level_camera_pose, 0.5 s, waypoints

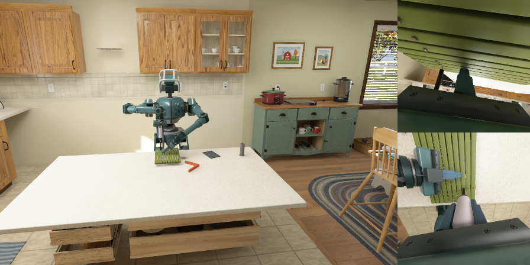R -327 618 2023, -1 100 -1, -95 -1 -32, 33. L -297 757 1969, -74 67 -1, 1 0 -100, 0. Base. Camera 1568, 0 29 96, 100 0 0
R418654756499600499405499468033 L426689742426567499501500400000 B500500500

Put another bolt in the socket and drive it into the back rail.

R418656756500600499405499468001
